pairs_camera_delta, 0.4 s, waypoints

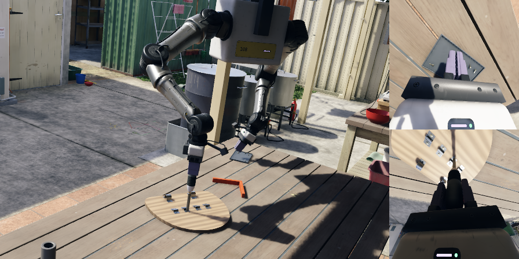R -3 145 1586, -13 94 30, -10 29 -95, 31. L 228 98 2272, -56 81 18, -17 -32 93, 2. Base. Camera 801, 13 -94 -30

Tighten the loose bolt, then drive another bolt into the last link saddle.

R: position x=-1 y=+4 z=+2 rotation rx=-0.3 ry=+0.1 rz=-0.1 grip=-31 | L: position x=+0 y=+0 z=+0 rotation rx=+0.1 ry=+0.0 rz=+0.0 grip=+1 | base forward=+0 left=+0 turn_left=+0.0
